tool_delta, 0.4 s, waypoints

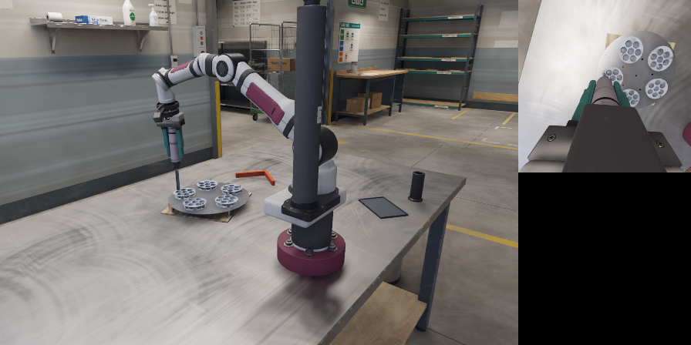R -280 338 1172, 4 99 13, 96 0 -26, 33. Camera 510, 0 33 94, 100 1 0

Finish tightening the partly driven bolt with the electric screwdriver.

R500500503500500500468
